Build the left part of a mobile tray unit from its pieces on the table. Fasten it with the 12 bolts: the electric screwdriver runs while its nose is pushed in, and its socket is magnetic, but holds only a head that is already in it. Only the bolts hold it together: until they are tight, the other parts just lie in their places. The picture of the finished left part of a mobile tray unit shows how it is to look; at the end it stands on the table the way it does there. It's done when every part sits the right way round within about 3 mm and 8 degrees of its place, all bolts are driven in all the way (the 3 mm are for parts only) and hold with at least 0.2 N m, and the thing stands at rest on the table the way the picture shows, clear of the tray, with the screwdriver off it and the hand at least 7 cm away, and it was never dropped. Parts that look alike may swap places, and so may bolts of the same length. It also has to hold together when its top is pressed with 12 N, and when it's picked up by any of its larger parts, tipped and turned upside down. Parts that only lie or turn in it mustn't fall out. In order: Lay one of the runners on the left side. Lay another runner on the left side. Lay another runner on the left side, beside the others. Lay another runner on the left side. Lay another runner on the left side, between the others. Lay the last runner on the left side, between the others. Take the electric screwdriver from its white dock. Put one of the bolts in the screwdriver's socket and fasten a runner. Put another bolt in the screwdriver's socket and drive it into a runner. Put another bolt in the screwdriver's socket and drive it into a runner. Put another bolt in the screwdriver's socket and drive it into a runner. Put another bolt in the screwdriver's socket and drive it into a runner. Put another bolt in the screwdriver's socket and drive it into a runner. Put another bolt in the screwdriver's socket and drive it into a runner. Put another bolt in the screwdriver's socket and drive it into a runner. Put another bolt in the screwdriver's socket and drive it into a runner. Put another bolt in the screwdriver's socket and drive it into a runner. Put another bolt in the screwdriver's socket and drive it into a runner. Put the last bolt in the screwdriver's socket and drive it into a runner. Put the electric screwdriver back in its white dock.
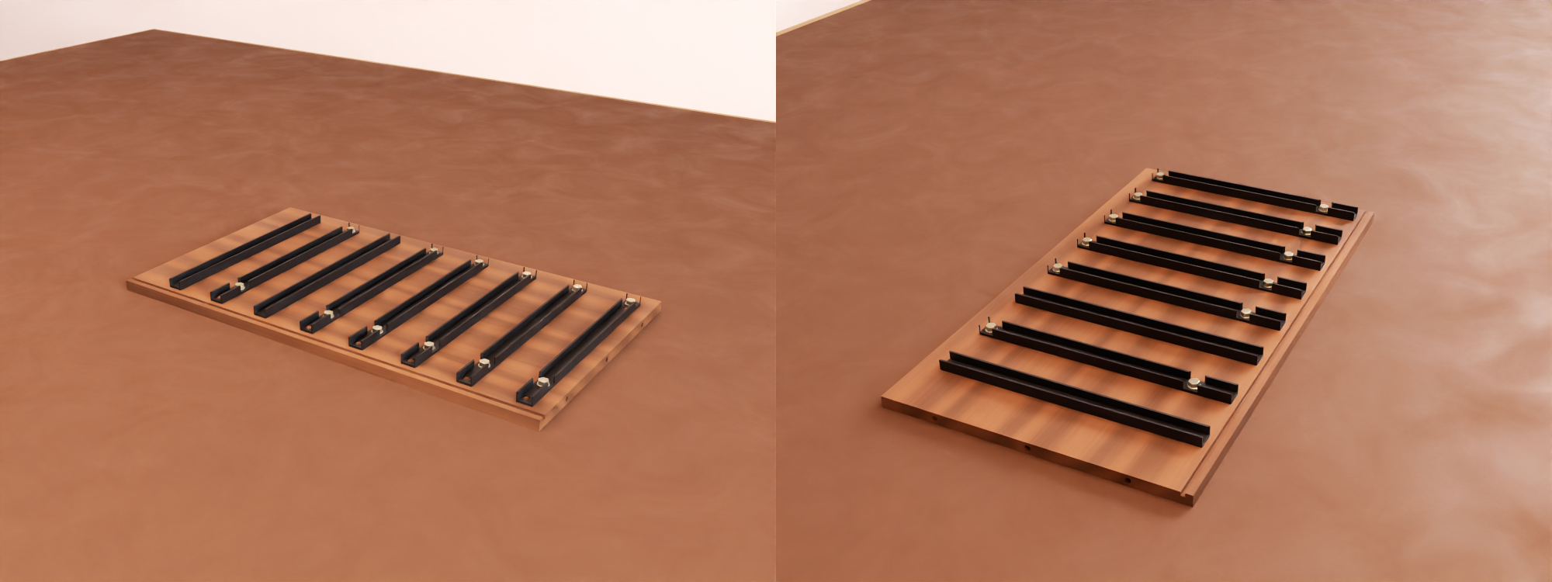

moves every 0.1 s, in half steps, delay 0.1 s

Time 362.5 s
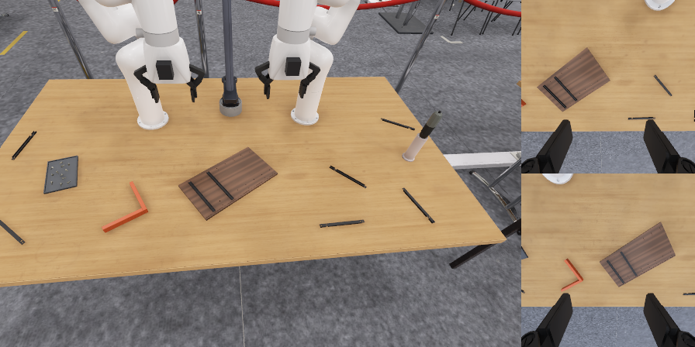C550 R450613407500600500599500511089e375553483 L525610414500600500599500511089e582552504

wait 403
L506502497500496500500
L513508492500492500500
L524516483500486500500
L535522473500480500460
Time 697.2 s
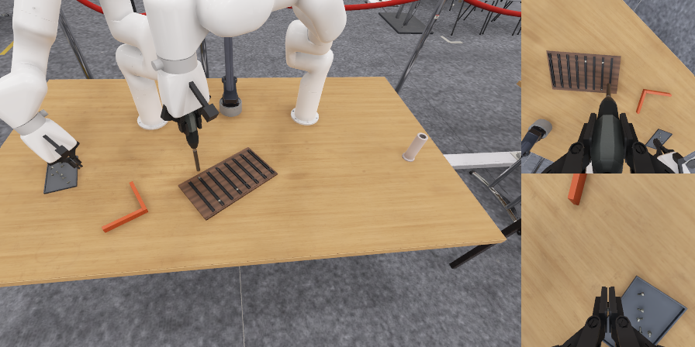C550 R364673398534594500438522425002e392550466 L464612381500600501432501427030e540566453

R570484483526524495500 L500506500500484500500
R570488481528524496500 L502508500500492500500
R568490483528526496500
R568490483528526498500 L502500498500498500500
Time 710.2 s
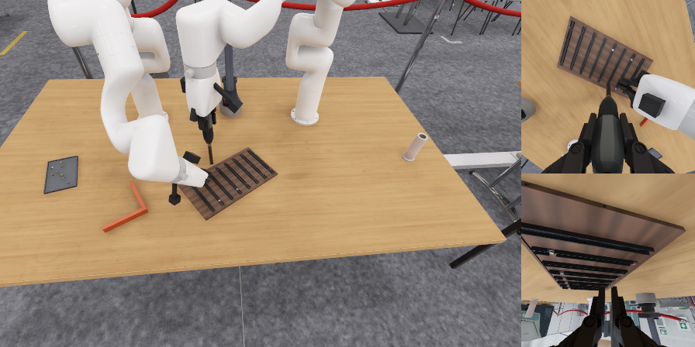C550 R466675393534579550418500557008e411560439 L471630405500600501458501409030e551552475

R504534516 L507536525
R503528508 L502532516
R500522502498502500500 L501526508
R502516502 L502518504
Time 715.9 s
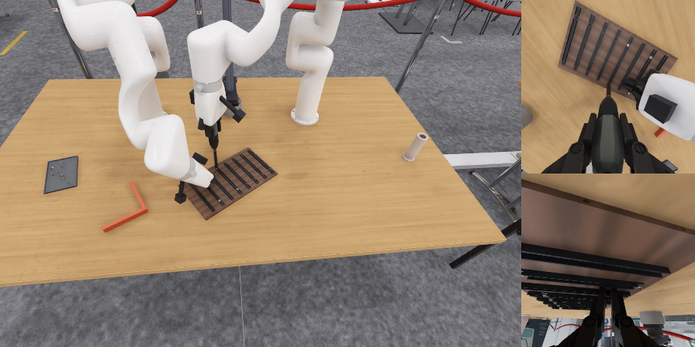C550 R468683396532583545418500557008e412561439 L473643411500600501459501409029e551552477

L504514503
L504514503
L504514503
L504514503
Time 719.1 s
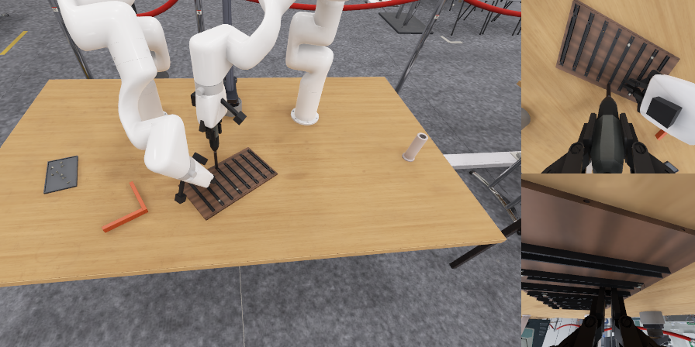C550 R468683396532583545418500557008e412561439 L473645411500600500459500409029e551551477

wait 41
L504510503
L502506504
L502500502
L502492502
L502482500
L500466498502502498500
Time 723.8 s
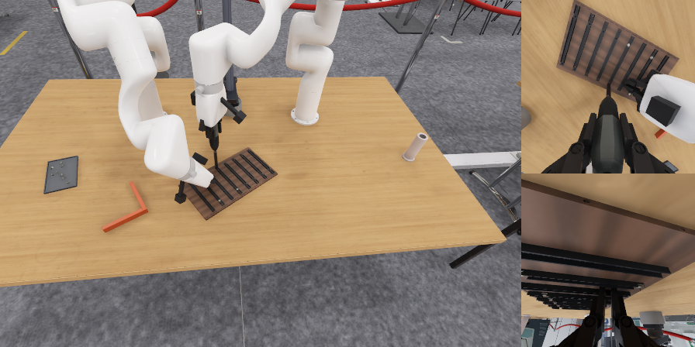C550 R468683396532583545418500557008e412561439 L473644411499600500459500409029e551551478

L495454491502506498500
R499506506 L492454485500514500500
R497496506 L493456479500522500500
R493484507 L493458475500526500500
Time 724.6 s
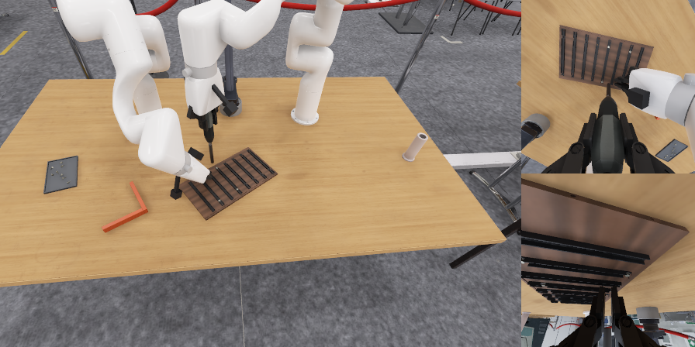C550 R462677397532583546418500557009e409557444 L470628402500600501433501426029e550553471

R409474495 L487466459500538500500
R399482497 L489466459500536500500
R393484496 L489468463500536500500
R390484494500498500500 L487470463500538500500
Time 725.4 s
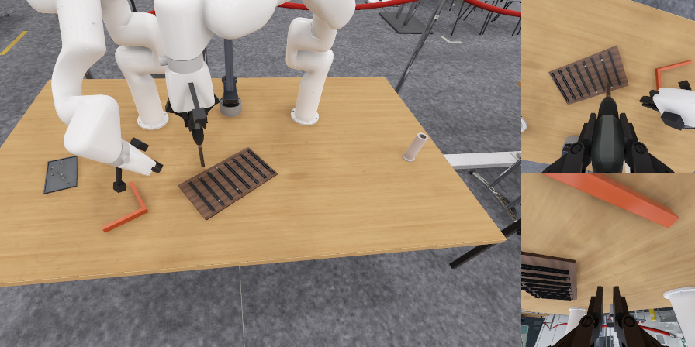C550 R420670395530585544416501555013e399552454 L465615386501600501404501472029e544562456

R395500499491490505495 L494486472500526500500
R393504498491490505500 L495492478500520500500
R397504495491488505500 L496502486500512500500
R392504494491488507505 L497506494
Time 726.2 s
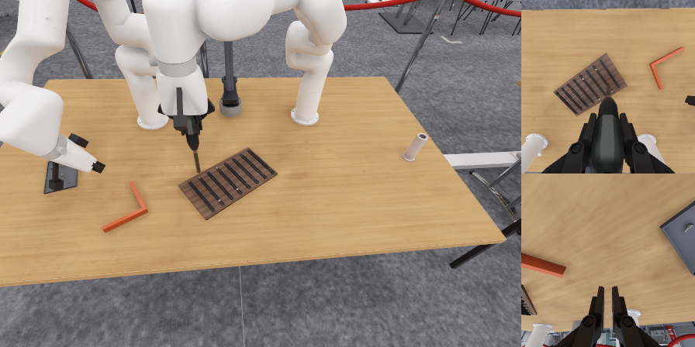C550 R374672393518592536409502542010e392553452 L464614380501600501401501490029e541566451

R405518496493490507500
R421524498493492505500
R439528498495494505500
R458530499
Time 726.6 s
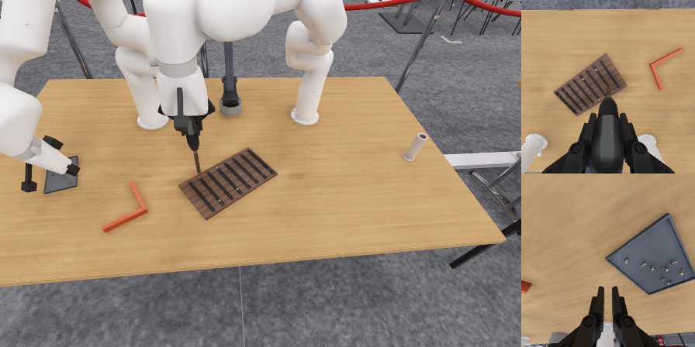C550 R355676393513594532407501535010e389555448 L464614380501600501401501490029e541566451

R482528498498498502500
R492526503
R501520504
R502510502
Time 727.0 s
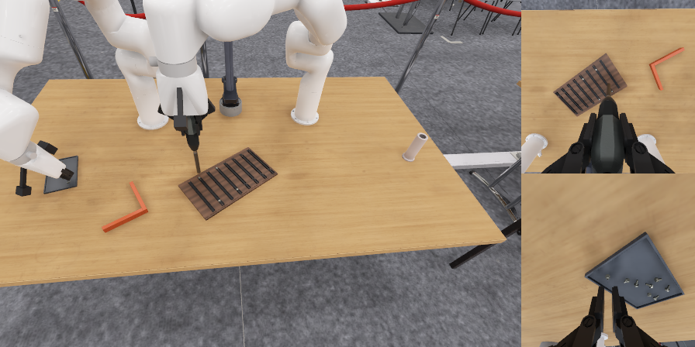C550 R351682393511594531406500534010e387557444 L464614380501600501401501490029e541566451

R500504500498500500500
hold
hold
hold
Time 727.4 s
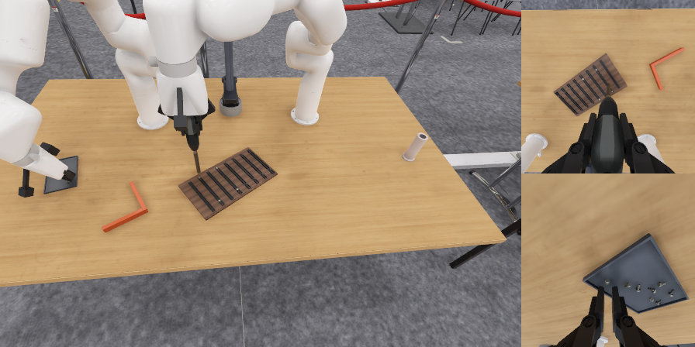C550 R351683393511595530406500534010e387557445 L464614380501600501401501490029e541566451

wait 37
R502502500
R502506502
R505510505
R502510504
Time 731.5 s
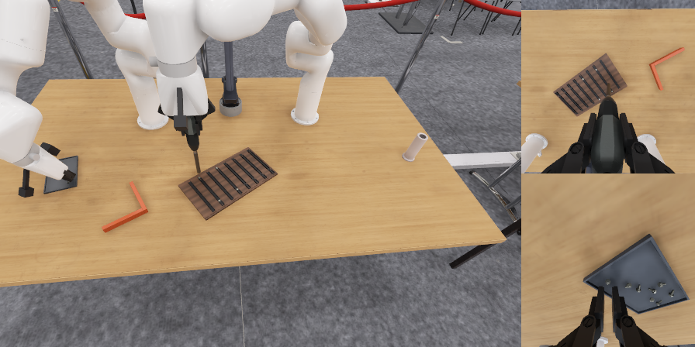C550 R351683393511595530406500534010e387557444 L464614380501600501401501490029e541566451

R500508500
hold
R500504500
R500504500500500500495
R500504500500500500495
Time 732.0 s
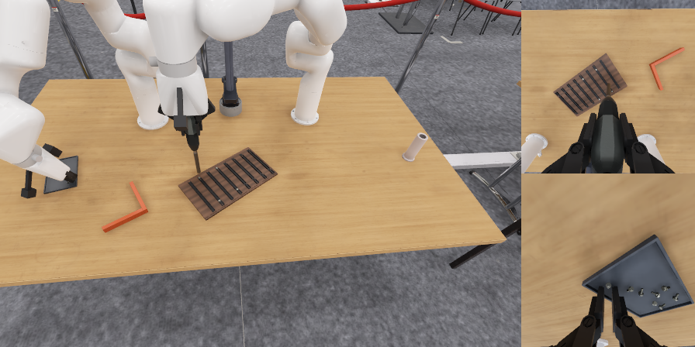C550 R351685393511595530406500534010e387557444 L464614380501600501401501490029e541566451

R500504500500500500495
hold
R500502502500500500494
R500498502
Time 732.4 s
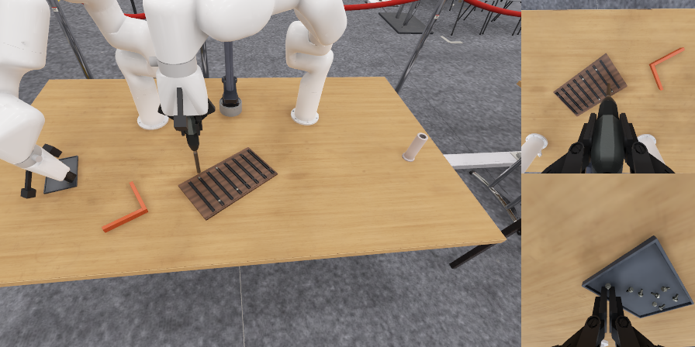C550 R351685393511595530406500534002e387557444 L464614380501600501401501490029e541566451

hold
R500504500
R500504500
hold
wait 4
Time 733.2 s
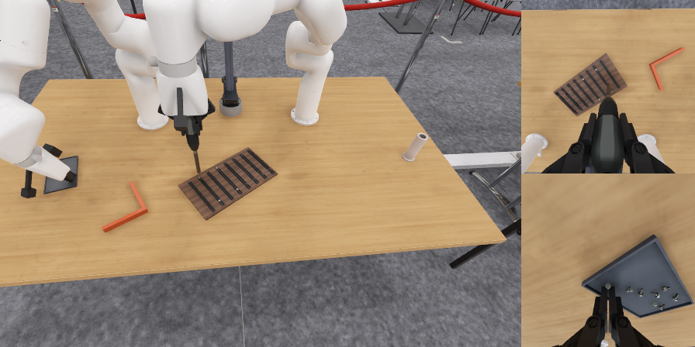C550 R351685393511595530406500534002e387557444 L464614380501600501401501490029e541566451

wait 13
R500498500
R500494502
R502482500
R507472495498498498500
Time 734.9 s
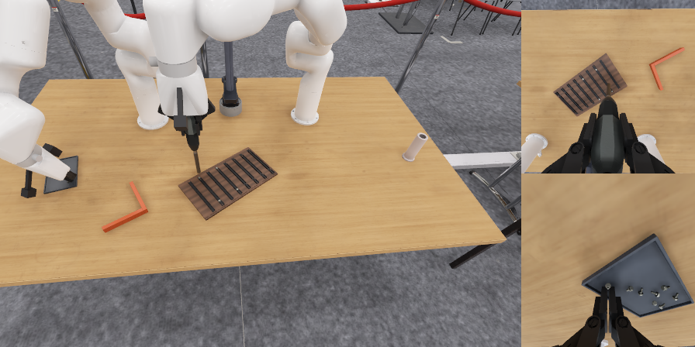C550 R351684394511595530406500534002e387557445 L464614380501600501401501490029e541566451

R521466489493494493500
R537466487491490489500
R552466481484486486500
R565470476480482484500
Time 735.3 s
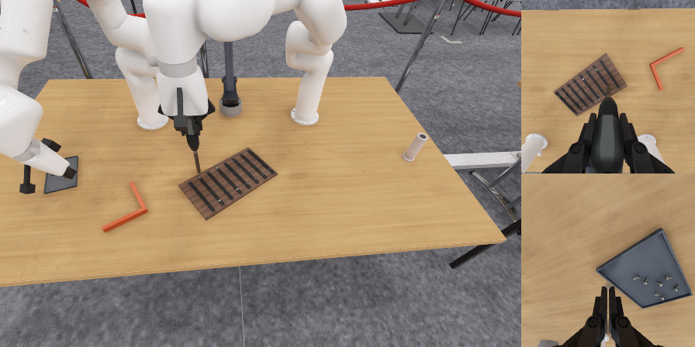C550 R357677391515596525405507529002e390554452 L464614380501600501401501490029e541567451

R575476474478480483500
R583476469473478481500
R581480472471478481500
R583480471471478481500
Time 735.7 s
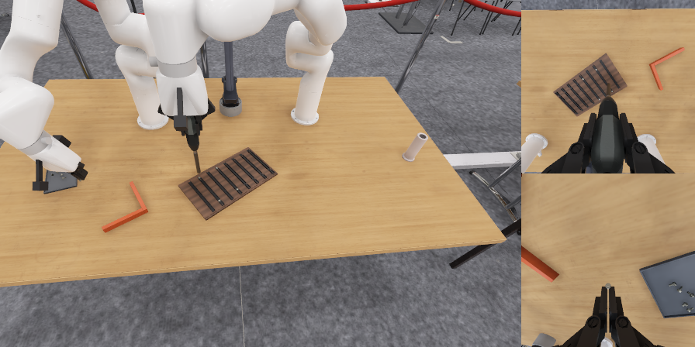C550 R373672386524596511403522512002e393551459 L464614380501600501401501490029e541567451

R586482475470478484500
R582486481470480486500
R585490487468478488500
R583490489468478488500
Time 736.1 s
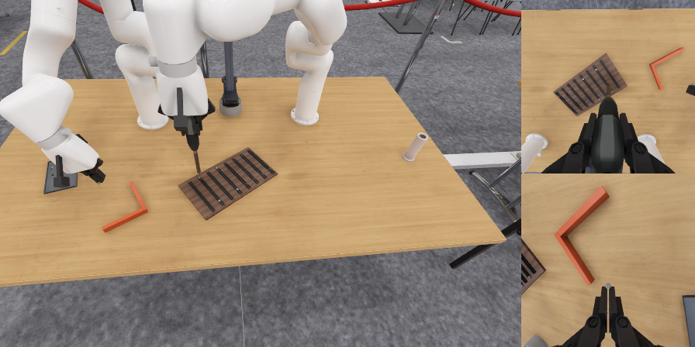C550 R391668381534594496406533490002e396549466 L464614380501600501401501490029e541567451

R586490493466480488500
R584494497466480490500
R587498503467480492500
R587500505465480492500
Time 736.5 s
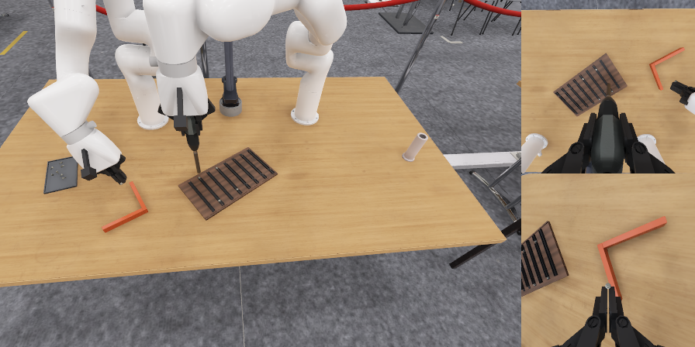C550 R409667379542588480412535468002e398549473 L464614380501600501401501490029e541567451

R586500511463482495500
R583502518463484497500
R579506522466484498500
R578508526466484498500
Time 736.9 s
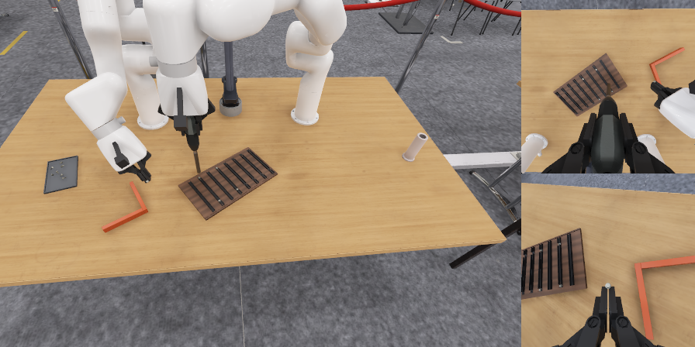C550 R427667382549579464419527448002e400548476 L464614380501600501401501490029e541567451

R576508529464484499500
R574506529464486499500
R578504524468486500500
R572502515472490502500
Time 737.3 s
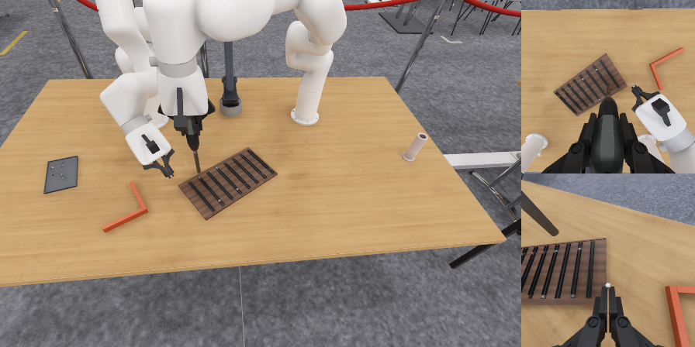C550 R443668388554568450426511434002e402548476 L464614380501600501401501490029e541567451

R566498500478492501500
R559496486484494500500
R545492476490496499500
R533490476496498501500
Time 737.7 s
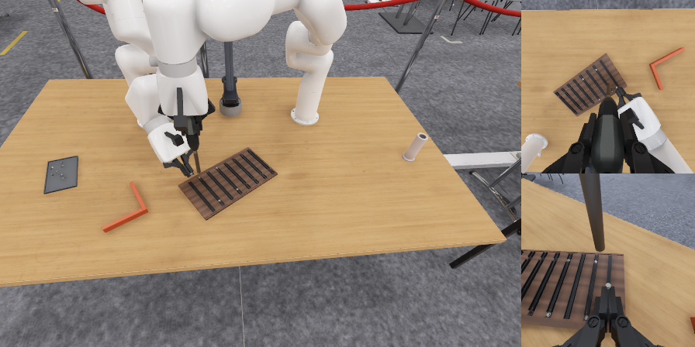C550 R456668387557560443429500430002e404549471 L464614380501600501401501490029e541566451

R522490479
R513492488
R505498495
hold
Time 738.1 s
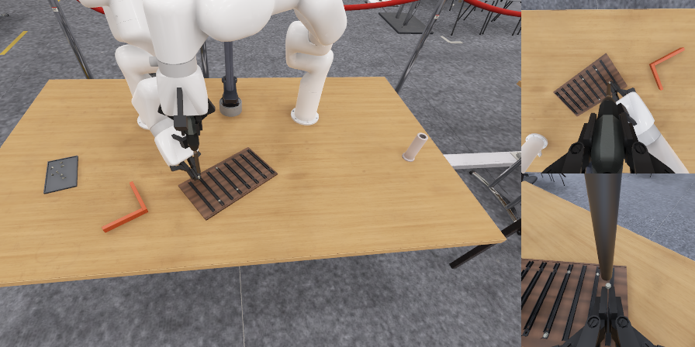C550 R461666384557560443429500429002e405549469 L464614380501600501401501490029e541566451

hold
hold
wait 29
L500502500
L498510498
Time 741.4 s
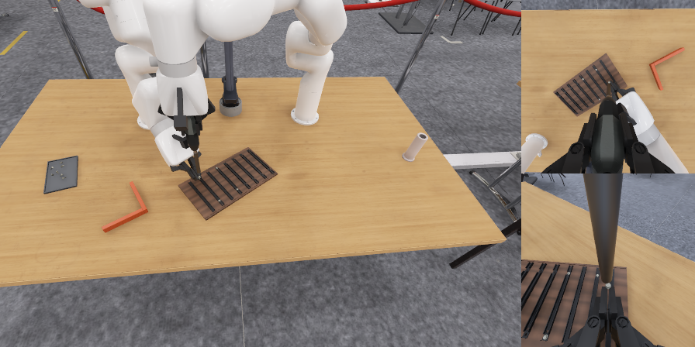C550 R461666384557560443429500429002e405549469 L464615380501600501401501490029e541566451

L498516496
L500516498
L500514500500498500500
R500498500 L500510500e507500495
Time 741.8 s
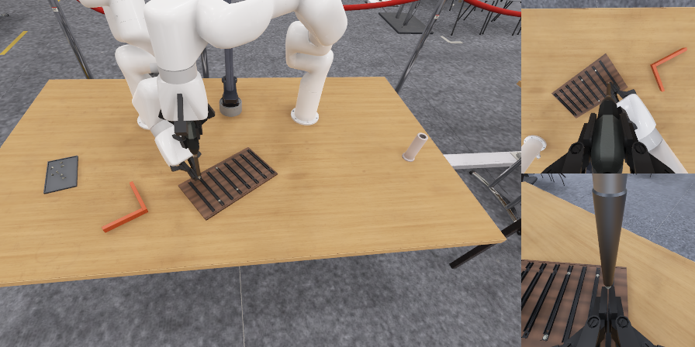C550 R461666384557560443429500429002e405549469 L464618380501600501401501489029e541567451

L500508500
L500506502
L498502502500496500500
L500502502500490500500
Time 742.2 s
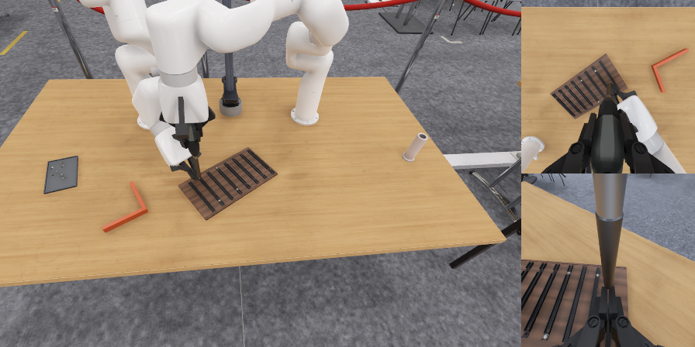C550 R461666384557560443429500429002e405549469 L464619380501600501401501488029e542567450

L500502500500486500500
L500502500500484500500
L500500500500484500500
L500498500500484500500
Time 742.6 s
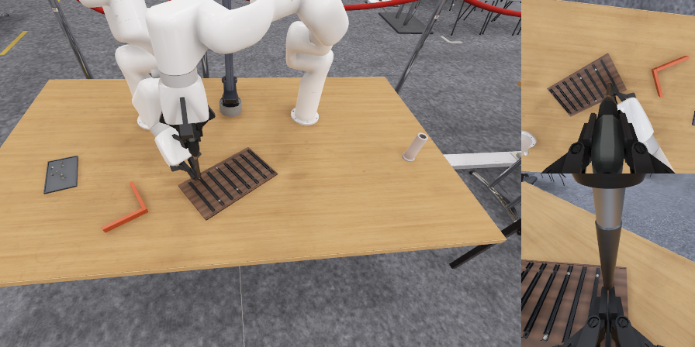C550 R461666384557560443429500429002e405549469 L464620380501600501403501477029e542566451

L500500500500490500500
L500500500500496500500
R500500500
L500500498
hold
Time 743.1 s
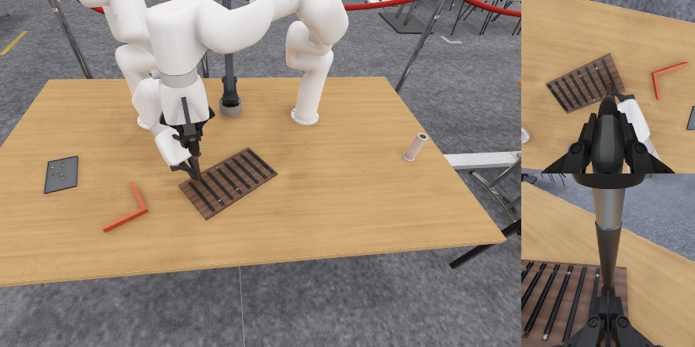C550 R461666384557560443429500429002e405549469 L464620380501600501404501472029e542566451

hold
hold
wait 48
R500500500500500500514
R500500500500500500503
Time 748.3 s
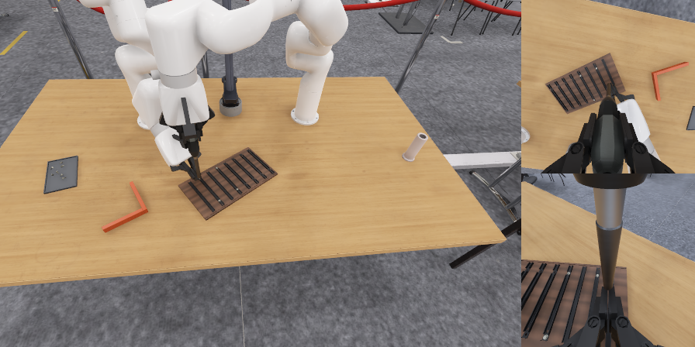C550 R461666384557560443429500429002e405549469 L464620380501600501404501472029e541567451

L500498500
R499500504 L504496499
R497502506 L508492497
R497504506500498502500 L516494498
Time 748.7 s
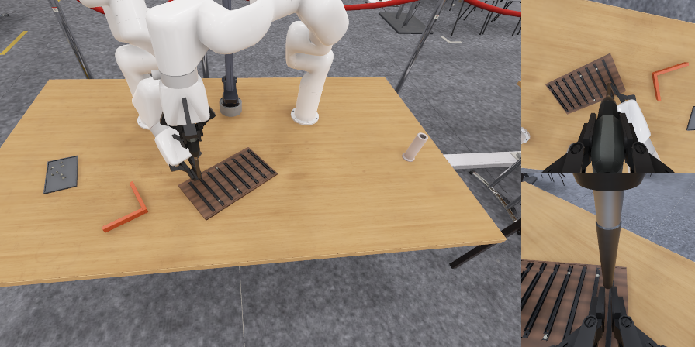C550 R460666384557560443429500429008e405549469 L465620380501600501404501472029e542566451

R499506506502494504521 L531498502
R507508505505488507500 L547504508
R516508500505482511500 L561512516
R530510494508476515500 L574522527
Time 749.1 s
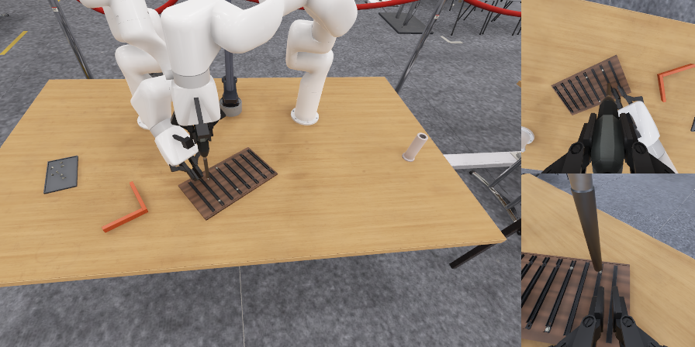C550 R462668385558564450436498424019e405549467 L474621381501600501404501472029e548561457

R535514490510474517500 L581528536
R539518487512470519500 L586536540
R533522488510470517500 L582544540
R531524490510472515500 L571546533
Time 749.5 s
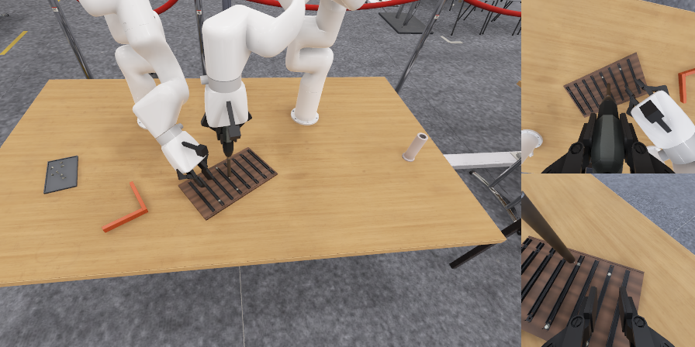C550 R469671382558575468453498412029e409552458 L491629389501600501404501473029e555552473

R523528493507478511500 L551538522
R517530494505484507500 L532536516
R512534498502488504500 L519534510
R508532499502494502500 L508528503
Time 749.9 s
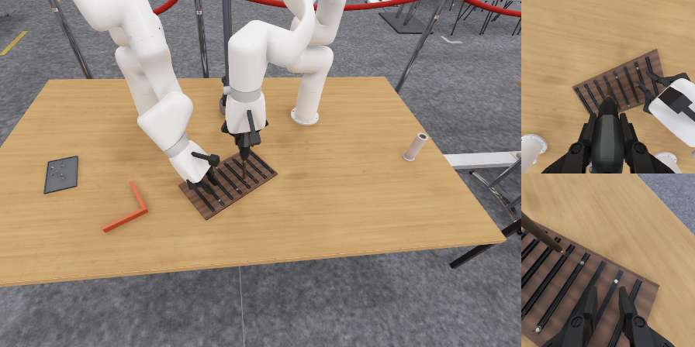C550 R473678381557580479466500406029e411555450 L499638393501600501404501472029e556550479

R504528498 L504520499
R500520500500500500500 L500512500
R498512498 L498508500
R500506500
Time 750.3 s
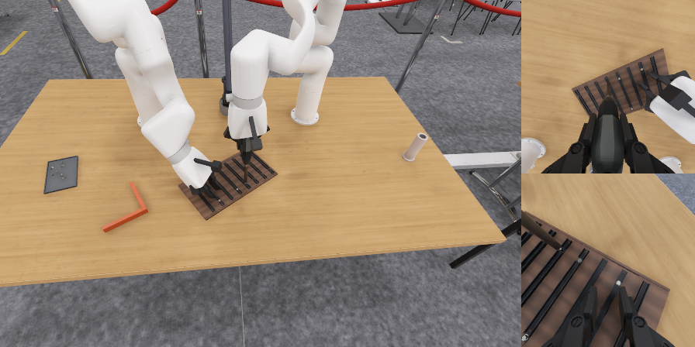C550 R474682381557580480466500406029e412557446 L499641393501600501404501472029e556551478

hold
hold
R500500500
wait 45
R500502500 L500500500
R500504500 L502502500
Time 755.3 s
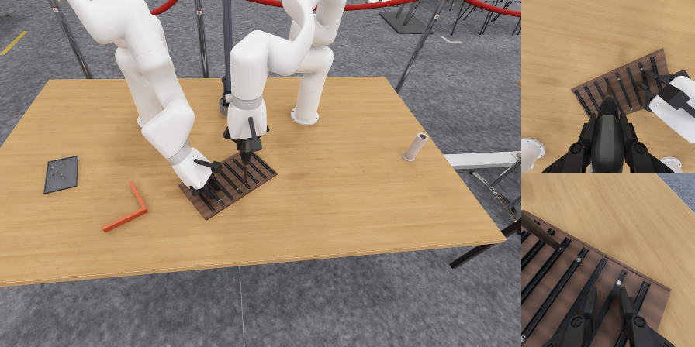C550 R474683381557580480466500406029e413557446 L499641393501600501404501472029e556551478

R498508500 L502504500
R498508502 L502504500
R499510504 L500502500
R497514504 L500502500
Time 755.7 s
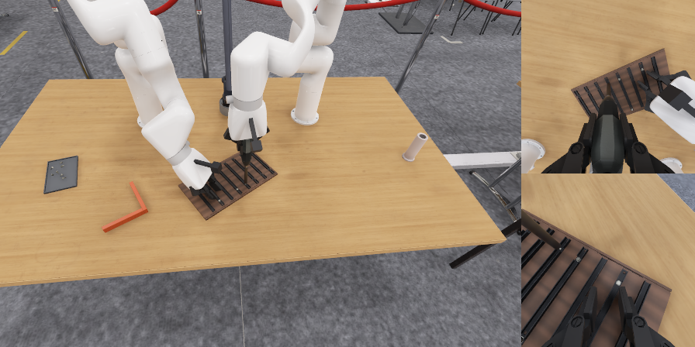C550 R474683381557580479466500406029e413557445 L500642393501600501404501472029e556551477

hold
R497514506 L500500500
hold
hold
hold
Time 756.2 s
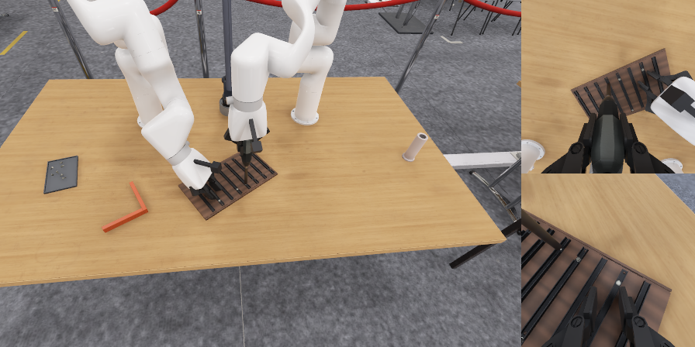C550 R474683381557579479466500406029e413557445 L500643393501600501404501472029e556551477

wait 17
L500504500
L502512504
L503516506
L503514506
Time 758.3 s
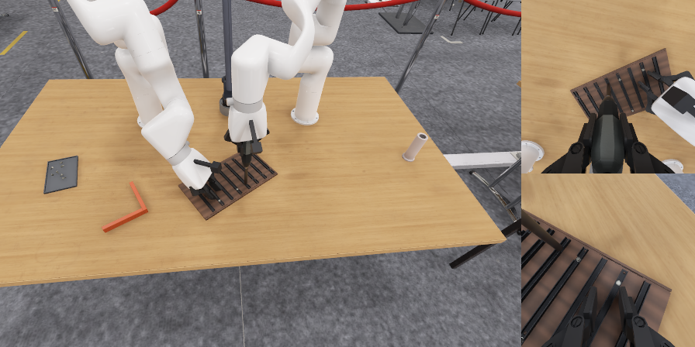C550 R474683381557579479466500406029e413557445 L500644393501600501404501472029e556551478

L502516504
L502514504
hold
hold
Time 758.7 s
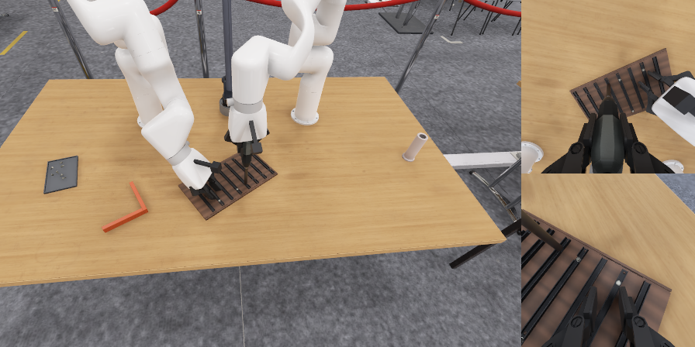C550 R474683381557579479466500406029e413557445 L500644393501600501404501472029e556551477

hold
hold
L504512503
hold
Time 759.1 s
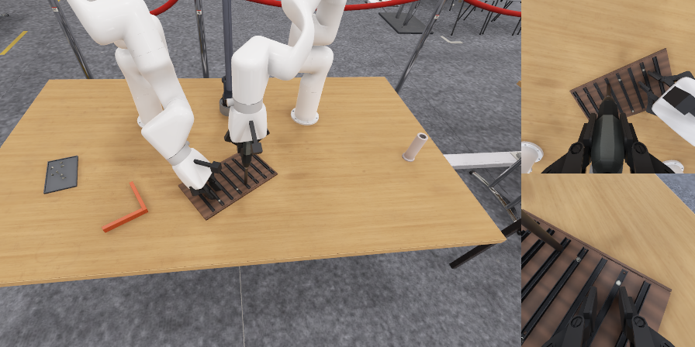C550 R474683381557579479466500406029e413557445 L500644393500600501404501472029e556551477

hold
L502512504
L503514506
hold
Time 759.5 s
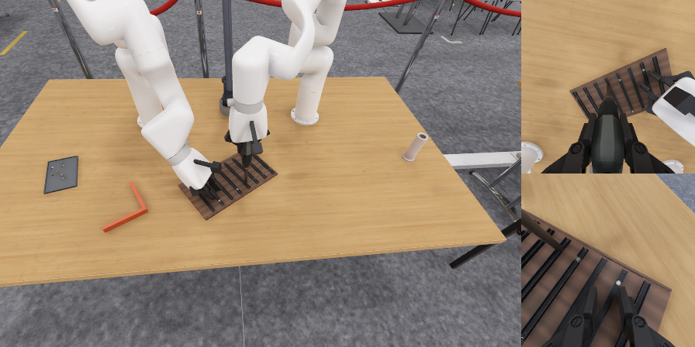C550 R474683381557579479466500406029e413557445 L500645393500600501404500472029e556551477

hold
hold
hold
L502514504
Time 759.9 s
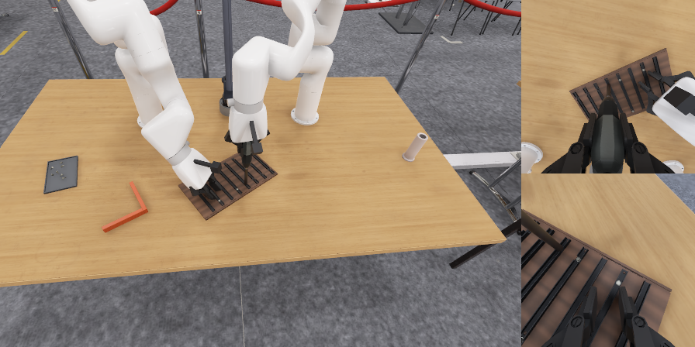C550 R474683381557579479466500406029e413557445 L500645393500600500404500472029e556551478

hold
hold
hold
hold
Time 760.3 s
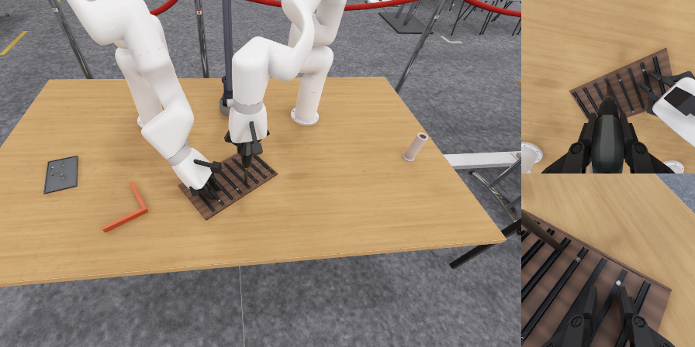C550 R474683381557579479466500406029e413557445 L500645393500600500404500472029e556551477

hold
hold
hold
hold
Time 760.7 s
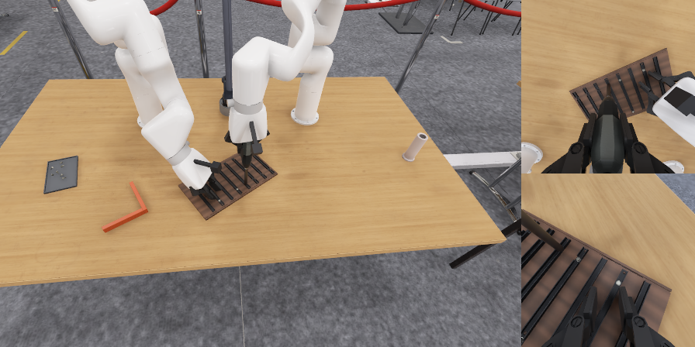C550 R474683381557579479466500406029e413557445 L500645393500600500404500471029e556551477

hold
hold
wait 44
L502508504
L500500502
